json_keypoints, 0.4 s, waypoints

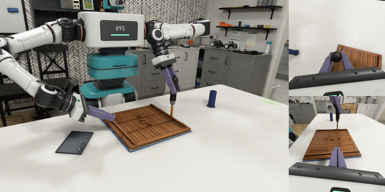R 416 -165 86, 8 88 -48, 98 -15 -11, 2. L 454 136 173, 44 21 -87, 42 -91 0, 34. Base. Camera 1107 -431 457, -80 49 -35, 51 86 3
{"right": {"points": [407.4, -269.8, 143.2, 405.8, -163.2, 87.1, 427.2, -166.4, 84.6]}, "left": {"points": [400.8, 111.3, 277.7, 465.5, 111.4, 173.1, 442.9, 160.5, 173.2]}, "base": [0.0, 0.0, 0.000]}

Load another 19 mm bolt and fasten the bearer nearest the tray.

{"right": {"points": [413.6, -246.2, 120.0, 414.1, -126.8, 104.3, 434.0, -128.6, 104.0]}, "left": {"points": [400.6, 111.2, 271.6, 458.4, 126.6, 167.1, 450.0, 145.3, 167.2]}, "base": [0.1, 0.1, 0.000]}
